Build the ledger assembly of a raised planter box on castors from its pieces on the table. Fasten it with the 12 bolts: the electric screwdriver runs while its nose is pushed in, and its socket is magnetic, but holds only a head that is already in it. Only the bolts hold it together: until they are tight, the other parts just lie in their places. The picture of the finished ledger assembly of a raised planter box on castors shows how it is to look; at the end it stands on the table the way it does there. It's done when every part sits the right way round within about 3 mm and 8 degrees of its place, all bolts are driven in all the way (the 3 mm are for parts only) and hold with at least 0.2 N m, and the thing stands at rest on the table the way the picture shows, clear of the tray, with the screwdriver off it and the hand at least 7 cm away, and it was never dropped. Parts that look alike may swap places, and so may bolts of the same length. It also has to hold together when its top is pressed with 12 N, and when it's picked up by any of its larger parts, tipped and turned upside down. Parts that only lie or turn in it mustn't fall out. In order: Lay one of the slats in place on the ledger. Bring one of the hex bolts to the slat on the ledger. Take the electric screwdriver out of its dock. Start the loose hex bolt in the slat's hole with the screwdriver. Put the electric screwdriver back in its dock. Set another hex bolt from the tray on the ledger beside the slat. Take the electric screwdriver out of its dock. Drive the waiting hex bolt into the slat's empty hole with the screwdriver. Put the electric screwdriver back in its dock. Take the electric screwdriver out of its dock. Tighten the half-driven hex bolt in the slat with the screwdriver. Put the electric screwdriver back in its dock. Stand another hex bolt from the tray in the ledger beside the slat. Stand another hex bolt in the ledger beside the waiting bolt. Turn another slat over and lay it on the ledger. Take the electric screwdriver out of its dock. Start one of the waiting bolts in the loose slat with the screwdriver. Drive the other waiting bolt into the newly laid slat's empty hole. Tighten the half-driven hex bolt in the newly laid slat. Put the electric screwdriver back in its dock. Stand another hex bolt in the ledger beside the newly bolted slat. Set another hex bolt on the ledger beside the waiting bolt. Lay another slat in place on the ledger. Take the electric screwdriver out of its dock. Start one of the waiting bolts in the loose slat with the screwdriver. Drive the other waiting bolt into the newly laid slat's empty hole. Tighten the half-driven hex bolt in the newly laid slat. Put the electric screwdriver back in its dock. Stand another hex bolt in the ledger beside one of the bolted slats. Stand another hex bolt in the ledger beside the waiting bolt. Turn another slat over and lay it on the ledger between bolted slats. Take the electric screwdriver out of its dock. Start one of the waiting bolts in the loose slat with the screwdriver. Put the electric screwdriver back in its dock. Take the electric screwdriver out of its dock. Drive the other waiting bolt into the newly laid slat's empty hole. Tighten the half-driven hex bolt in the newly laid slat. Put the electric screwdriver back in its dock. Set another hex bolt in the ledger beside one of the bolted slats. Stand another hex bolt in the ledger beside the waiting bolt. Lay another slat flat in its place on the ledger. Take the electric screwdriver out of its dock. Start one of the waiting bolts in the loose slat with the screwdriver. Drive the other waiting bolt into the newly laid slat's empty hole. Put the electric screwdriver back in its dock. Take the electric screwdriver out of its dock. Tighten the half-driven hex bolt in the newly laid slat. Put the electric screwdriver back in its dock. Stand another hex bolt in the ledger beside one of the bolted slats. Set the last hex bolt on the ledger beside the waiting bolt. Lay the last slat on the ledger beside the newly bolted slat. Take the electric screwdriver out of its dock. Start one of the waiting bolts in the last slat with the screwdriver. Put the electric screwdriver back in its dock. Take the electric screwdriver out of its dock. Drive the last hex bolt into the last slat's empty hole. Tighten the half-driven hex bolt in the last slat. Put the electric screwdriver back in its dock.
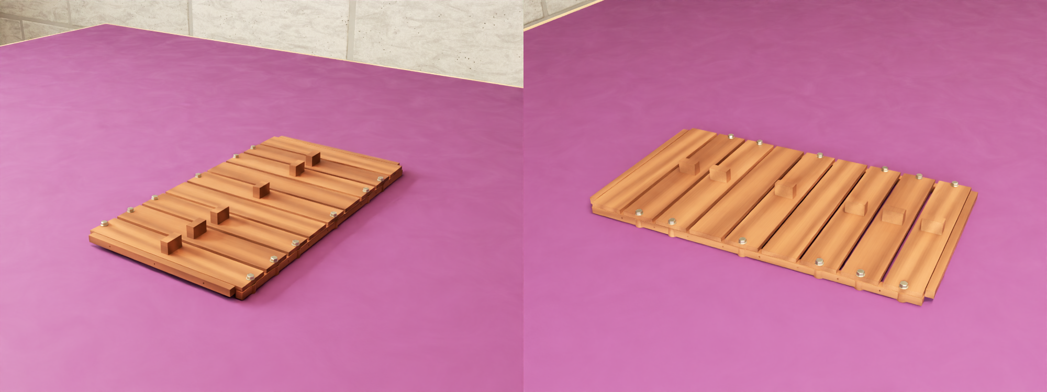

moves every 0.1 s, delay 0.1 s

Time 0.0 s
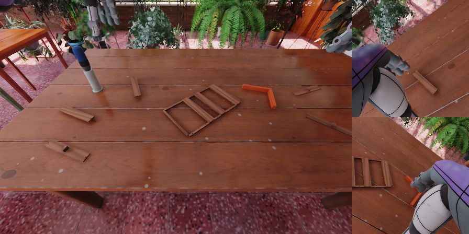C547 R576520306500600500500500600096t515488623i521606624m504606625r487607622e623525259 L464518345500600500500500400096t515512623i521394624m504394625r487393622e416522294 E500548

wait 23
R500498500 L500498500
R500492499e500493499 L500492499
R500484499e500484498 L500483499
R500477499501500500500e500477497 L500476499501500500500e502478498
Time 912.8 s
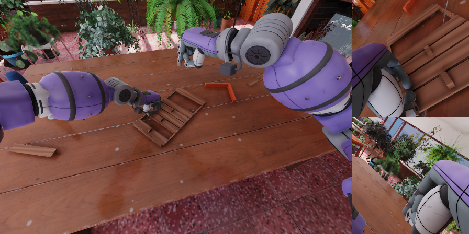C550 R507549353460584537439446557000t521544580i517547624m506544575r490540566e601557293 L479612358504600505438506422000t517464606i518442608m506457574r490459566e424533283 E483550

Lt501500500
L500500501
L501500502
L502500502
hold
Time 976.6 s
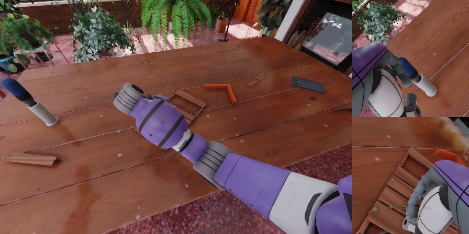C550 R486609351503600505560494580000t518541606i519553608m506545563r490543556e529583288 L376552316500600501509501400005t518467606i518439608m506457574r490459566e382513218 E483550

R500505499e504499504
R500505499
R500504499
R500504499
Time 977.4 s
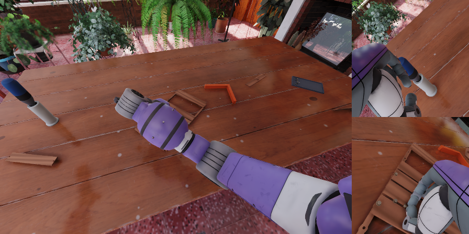C550 R485612351504600505560494580000t518541606i519553608m506545563r490543556e531584289 L376552316500600501509501400005t518467606i518439608m506457574r490459566e382513218 E483550

Rt500497500i500503500
Rt500497500i500503500m500499504r500499503
Ri499502500m500498507r500499505
Rm500498507r500499506
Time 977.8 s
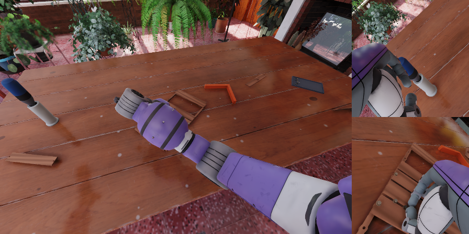C550 R485612351503600505560494580000t517539606i519556608m506545563r490543556e531584289 L376552316500600501509501400005t518467606i518439608m506457574r490459566e382513218 E483550

Rt500499500m500500506r500499506
Rt500499501i500501500m500500502r500499505
R500501499m500500502
R500502500m500500502
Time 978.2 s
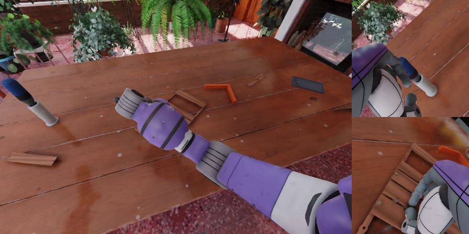C550 R485612351503600505560494580000t517537606i518557608m507543571r490541564e531584289 L376552316500600501509501400005t518467606i518439608m506457574r490459566e382513218 E483550

R500503500r500500501
R500503500m500501502
R500503499
hold
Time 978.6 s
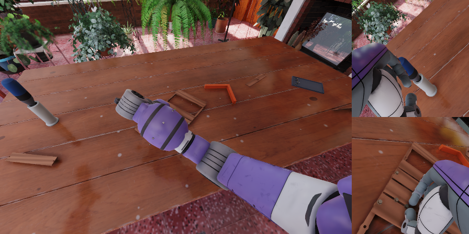C550 R485613350503600505560494580000t517536607i518558608m507543573r490541566e531584288 L376552316500600501509501400005t518467606i518439608m506457574r490459566e382513218 E483550

R500500500
hold
hold
Rt500499500
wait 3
R500499501
R500499501499500499500
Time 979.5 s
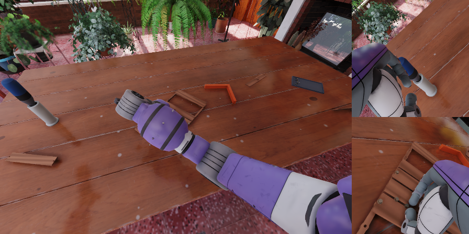C550 R485613350503600505560494580000t517536606i518558608m507543574r490541566e531584288 L376552316500600501509501400005t518467606i518439608m506457574r490459566e382513218 E483550

hold
R501500500500500500500
R501499501
R502499503
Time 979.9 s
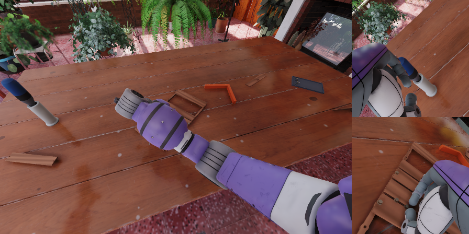C550 R485613351504600504559494580000t517536606i518558608m507543574r490541566e531583289 L376552316500600501509501400005t518467606i518439608m506457574r490459566e382513218 E483550

hold
R500500500
R498500496
R497501495
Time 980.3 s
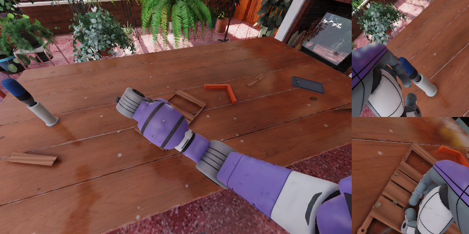C550 R486613351504600505560494580000t517536606i518558608m507543574r490541566e531583289 L376552316500600501509501400005t518467606i518439608m506457574r490459566e382513218 E483550

R498501497
hold
R501500502
R502500504
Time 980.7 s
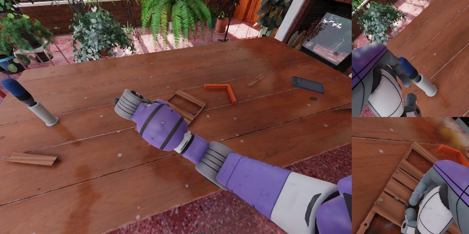C550 R485613350504600505560494580000t517536606i518558608m507543574r490541566e531584288 L376552316500600501509501400005t518467606i518439608m506457574r490459566e382513218 E483550

hold
hold
R500500499
R499499498t500499500i500501500
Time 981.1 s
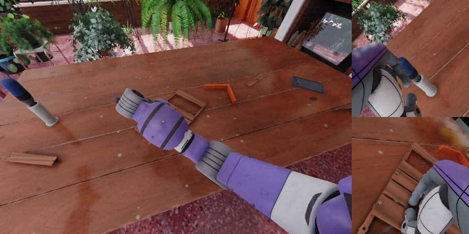C550 R486613351504600505559494580000t517536606i518558608m507543574r490541566e531583289 L376552316500600501509501400005t518467606i518439608m506457574r490459566e382513218 E483550

R499495498
R500490499t500498500i500502500
R503487498
R506487496t500498500i499502500
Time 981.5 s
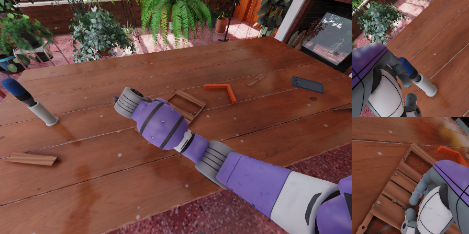C550 R485612350504600505559494580001t517535606i518559608m507544574r490541566e531583289 L376552316500600501509501400005t518467606i518439608m506457574r490459566e382513218 E483550

R507488495
R507491495
R504495497
hold
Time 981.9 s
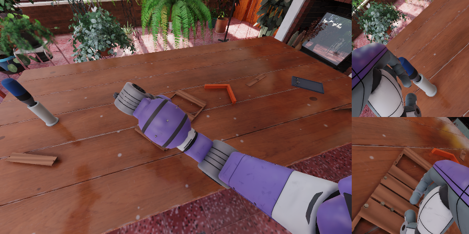C550 R488606348504600505559494580004t517533606i518561608m507544574r490541566e533584289 L376552316500600501509501400005t518467606i518439608m506457574r490459566e382513218 E483550

hold
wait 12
Lt500504506i499494507m500500506
Lt500516515i498480516m499494525
Lt501529518i500466516m499470545
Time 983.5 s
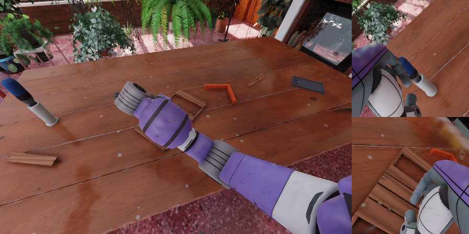C550 R488605348504600505560494580004t517533606i518561608m507544574r490541566e533584289 L376552316500600501509501400006t518468608i518438610m506457575r490459566e382513218 E483550

Lt498537511i503464507m499446542
Lt498529502i505480501m500450524
Lt497516498i506491499m503468505
Li504497499m502484500
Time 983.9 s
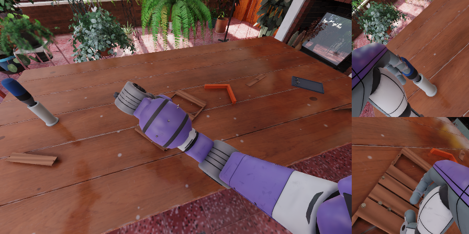C550 R488605348504600505560494580004t517533606i518561608m507544574r490541566e533584289 L376552316500600501509501400088t517506625i520398625m505409625r490459566e382513218 E483550

hold
E501500
E516500
E545500
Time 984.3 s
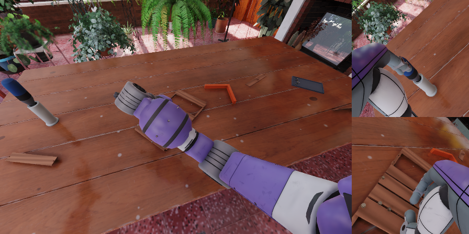C550 R489605348504600505560494580004t517533606i518561608m507544574r490541566e533584289 L376552316500600501509501400096t515512623i523398626m506394625r490459566e382513218 E483550

E576500
E597500
E598500
E576500
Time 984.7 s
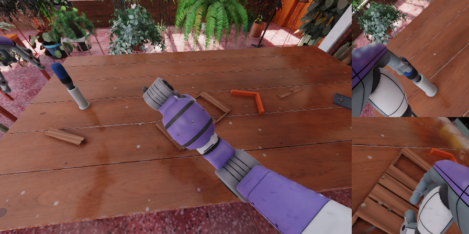C550 R511605349505600504574494567004t517533606i518561608m507544574r490541566e543584282 L394552340500600501489501401096t515512623i523399626m506394625r490459566e381513243 E494550

hold
hold
hold
hold
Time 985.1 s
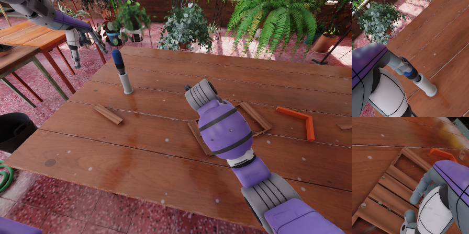C550 R546605341506600502591494540004t517533606i518561608m507544574r490541566e556584268 L432552368500600501458501409096t515512623i523399626m506394625r490459566e389513280 E513550

hold
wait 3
L500502500t500496501i500499500m500505500
L499506498500501500500t500492502m500502500
L498512497t500483503i500504501m500506501r500500498
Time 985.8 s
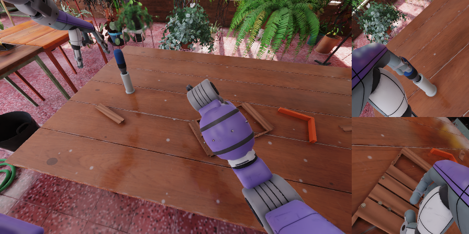C550 R547605340506600502592494540004t517533606i518561608m507544574r490541566e556584267 L433553369500600501458501409096t515510624i523399626m506396625r490459566e390513281 E513550

L498517496500502500500t500470503i500512503m500512501r500500497
L499519496t501471501i500513503m500514501
L499520496500502500500t502464495i499518501m500518499r500500497
L498522495500502500500t501480495i499512499m500511499r500500497
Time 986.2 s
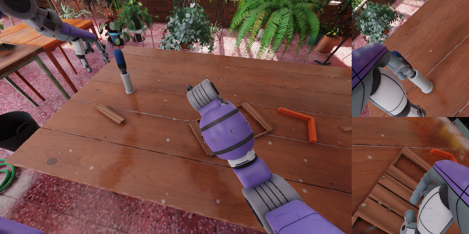C550 R547605340506600502592494540004t517533606i518561608m507544574r490541566e556584267 L433560367500600501456501410054t516479627i523410628m506409626r490459563e388515279 E513550

L498524495500503500500t502476489i499523494m499522495
L498528494500503500500t501489494r500499497
L497536492500504500500t498519504i501503499m500506501r500500502
L496543490500505500500t498530507i502489501m501492503r500501506
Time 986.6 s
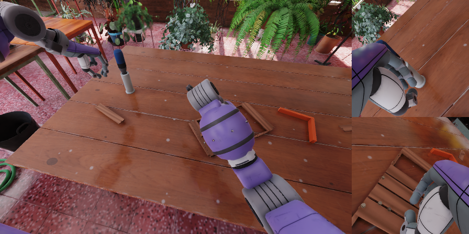C550 R547605340506600502592494540004t517533606i518561608m507544574r490541566e556584267 L432571365500600501452501412006t518454618i522435623m506432622r490459560e387519278 E513550

L495547489500505500500m501491503r500501506
L494547489500505500500
L495546490500505500500e500506500
Re496501499 L496540491500504500500
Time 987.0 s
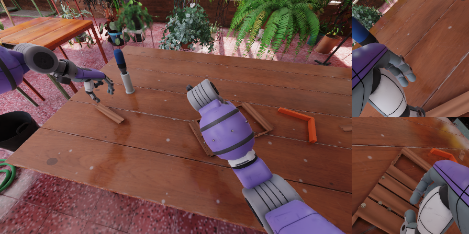C550 R547606340506600502592494540004t517533606i518561608m507544574r490541566e556584267 L430591360500600500445500416046t515483625i524423625m507423625r490460566e386523276 E513550

L497531493500503500500
L497521495
L499509498
hold
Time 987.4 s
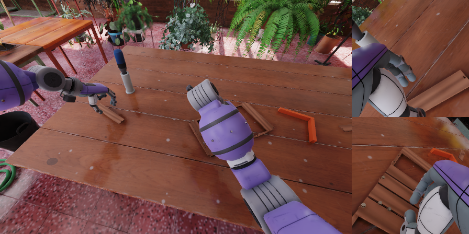C550 R547606340506600502592494540004t517533606i518561608m507544574r490541566e555584267 L428603357500600500442500418047t515484625i524423625m507423626r490460566e386526276 E513550

L500500500
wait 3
L500501500
L499505500501500500500
L499510499501500499500
L499512498501500499500
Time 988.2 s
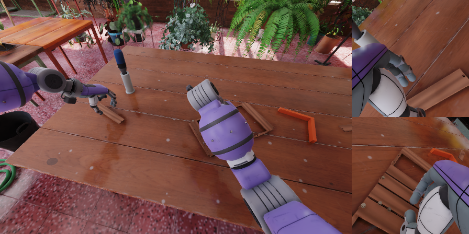C550 R547606341506600502592494540004t517533606i518561608m507544574r490541566e555584267 L428604357500600501442501418047t515484625i524423625m507423626r490460566e386526276 E513550

L499511498502500499500
L499508499
hold
L500500500
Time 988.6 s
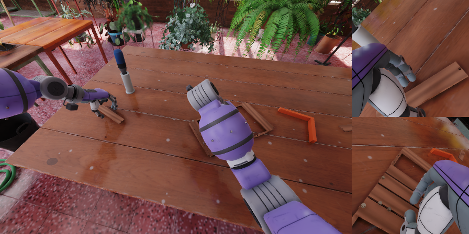C550 R547606340506600502592494540004t517533606i518561608m507544574r490541566e555584267 L428608357501600503442503419047t515484625i524423625m507423626r490460566e386527276 E513550

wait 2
L500501500
L500504500
L500506500
L500506500e502498504
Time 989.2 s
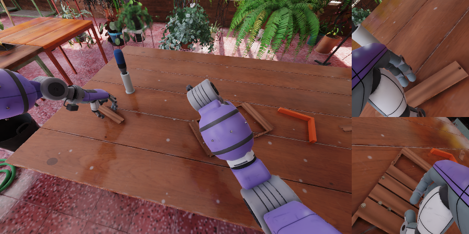C550 R547606341506600502592494540004t517533606i518561608m507544574r490541566e555584267 L428609357501600503442503418047t515484625i524423625m507423626r490460566e386528277 E513550

L501505500
L501504501
L500506500
L500505501
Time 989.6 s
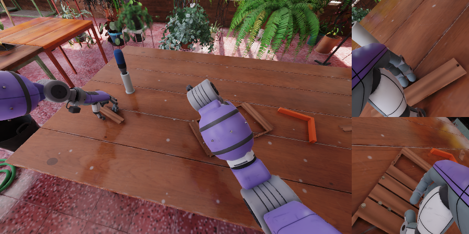C550 R547606341506600502592494540004t517533606i518561608m507544574r490541566e555584267 L428611357501600503442503418047t515484625i524423625m507423626r490460566e387527278 E513550

L500500499t499499500
Lt499498500
hold
L500500500
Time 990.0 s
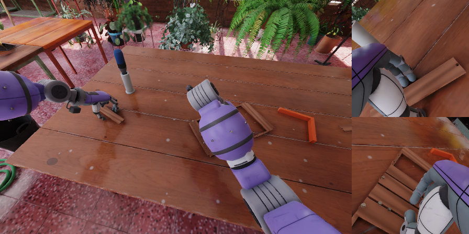C550 R547606340506600502592494540004t517533606i518561608m507544574r490541566e555584267 L428611357501600502442503418047t515484624i524423625m507423626r490460566e387527278 E513550

hold
hold
L500499501t500498500m500501500
L500497501t501494499i499502500m500503499r500500499
L499495501t501493499i499503500m500504499r500500497
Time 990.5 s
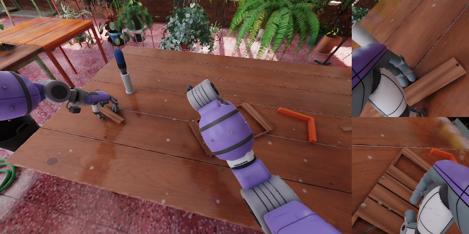C550 R547606341506600502592494540004t517533606i518561608m507544574r490541566e555584267 L428611357501600503442503418046t515484625i524423625m507423626r490460566e387527278 E513550

L499496500t500493499i500504500m500504499
Lt500495500i500503500m500503500r500500497
Lt500496500i500503500m500503500r500500497
Lt500503501i500500501m500500501r500500503
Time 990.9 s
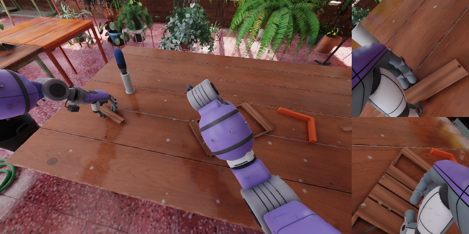C550 R547606341506600502592494540004t517533606i518561608m507544574r490541566e555584267 L428610357501600503442503418034t515476624i524426625m506427624r490460563e387527277 E513550

Lt500502500
Lt500497500i500502500m500502500r500500503
Lt500493499i500504499m500504499r500499498
Li500504499r500500497
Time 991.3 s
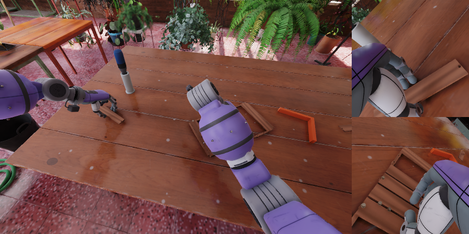C550 R547606341506600502592494540004t517533606i518561608m507544574r490541566e555584267 L428610357501600503442503418031t515475624i523428626m506429625r490460565e387527277 E513550

Lt500495499i500503499m500503499r500500497
Lr500500497
hold
Lr500499497
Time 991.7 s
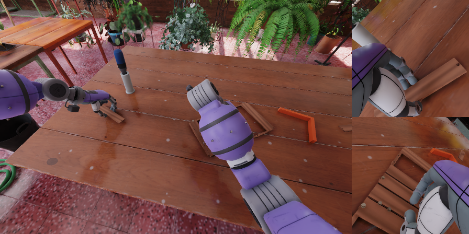C550 R547606341506600502592494540004t517533606i518561608m507544574r490541566e555584267 L428610357501600503442503418027t515473624i524430625m507430625r490460562e387527277 E513550

hold
Lm500503500r500499498
Lt500495499r500499498
hold
Li500502500
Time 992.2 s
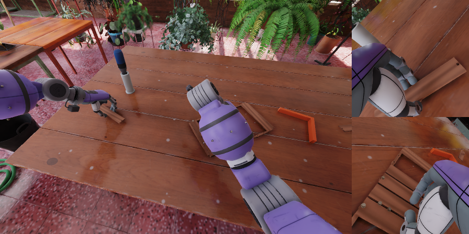C550 R547606341506600502592494540004t517533606i518561608m507544574r490541566e555584267 L428610357501600503442503418027t515473624i524430625m507431625r490458558e387527277 E513550

hold
hold
L500499500i500503500m499504499
L500497500
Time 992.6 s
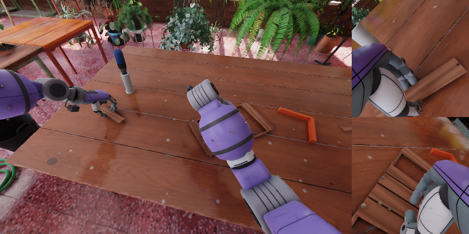C550 R547606341506600502592494540004t517533606i518561608m507544574r490541566e555584267 L428610357501600503442503418027t515472624i524430625m507431625r490458557e387527277 E513550

L500493501t501494499
L500490501
L500487500
L500484500t500494499i499503499
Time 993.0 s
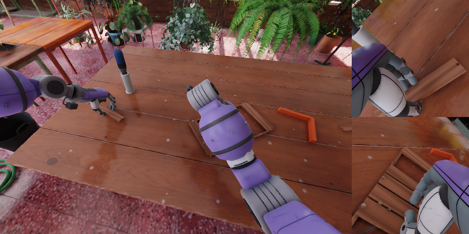C550 R547606341506600502592494540004t517533606i518561608m507544574r490541566e555584267 L428607357501600503442503418024t516471624i524431625m506432625r490458557e386527277 E513550

L500485500t499497500i499503500m500502500
L500492500t499498500i500502500
L500505500i500502500m500502500
Lt500498500i500502500m500502500
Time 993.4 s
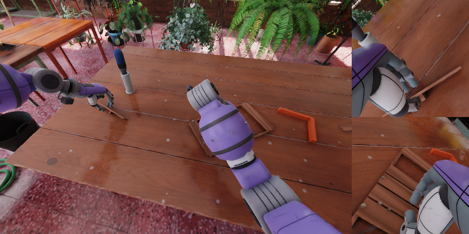C550 R547606341506600502592494540004t517533606i518561608m507544574r490541566e555584267 L428602357501600503442503418016t516466623i523435625m506435625r490458557e385526275 E513550

Lm500502500
Li500502500
Li500502500
Lt499507501i501498500m501497500r500501505
Lm501497500
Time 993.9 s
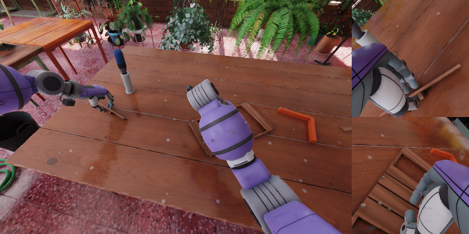C550 R547606341506600502592494540004t517533606i518561608m507544574r490541566e555584267 L428604357501600503442503418012t516464623i523438625m506437625r490458557e386526275 E513550

Lm500498501r500501506
Lr500501505
hold
hold
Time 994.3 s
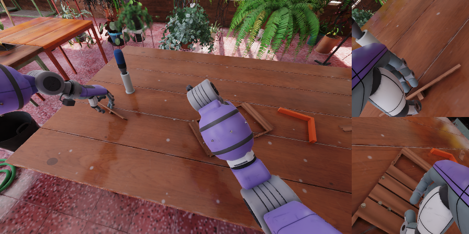C550 R547606341506600502592494540004t517533606i518561608m507544574r490541566e555584267 L428604357501600503442503418021t515471624i524435625m506435625r490460565e386526275 E513550

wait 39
L501497500t500502500i500498500m500498499
L502491499501500499500m500498499
L507489495504499498500t501505500i500495500m500495500
L515494489508499495500
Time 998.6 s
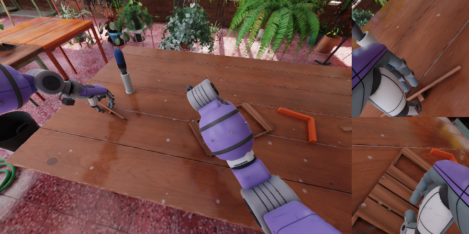C550 R547606340506600502592494540004t517533606i518561608m507544574r490541566e555584267 L428602357502600503442504419024t514472624i524433625m506434625r490460566e385526275 E513550

L521500487509499493500
L520502488508499494500
L515502492506499495500t500501500
L507501496
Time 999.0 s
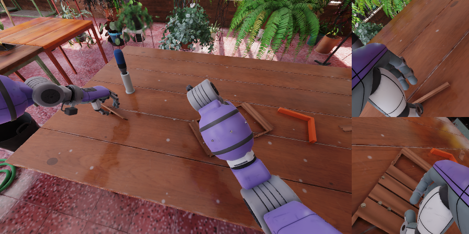C550 R547606341506600502592494540004t517533606i518561608m507544574r490541566e555584267 L436601353509598515444518419032t515476624i524429625m506430625r490460566e383527269 E513550

L502501499
hold
hold
hold
hold
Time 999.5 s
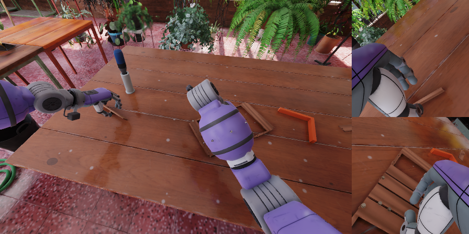C550 R547606341506600502592494540004t517533606i518561608m507544574r490541566e555584267 L438601352512598518445521419032t515477624i524429625m506430625r490460566e382527269 E513550

L500503500
L501508501
L501511502
L501510503
L501509502
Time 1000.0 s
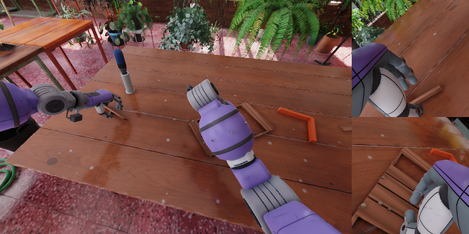C550 R547606341506600502592494540004t517533606i518561608m507544574r490541566e555584267 L438603352512598517445521419032t515477624i524429625m506430625r490460566e383527270 E513550

L501508502
L501507502
L500507501
L500505501
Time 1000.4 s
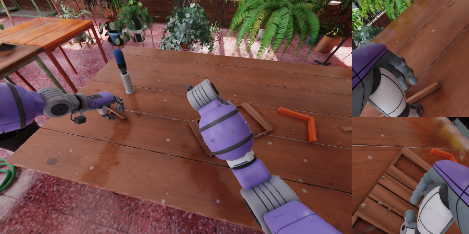C550 R547606341506600502592494540004t517533606i518561608m507544574r490541566e555584267 L439607353512598517445521419032t515477624i524429625m506430625r490460566e384528272 E513550

hold
L501501500
hold
hold
